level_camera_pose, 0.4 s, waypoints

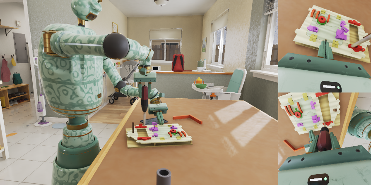R 29 206 928, 0 100 0, -99 0 -12, 34. L 126 372 972, 15 57 -81, -98 0 -19, 2. Base. Camera 410, 0 20 98, 100 0 0
R507552482500600500401500488034 L532593493515557419402500481002 B500500500

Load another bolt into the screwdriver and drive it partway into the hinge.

R507553482500600500401500488024 L531594493515557420402500481000
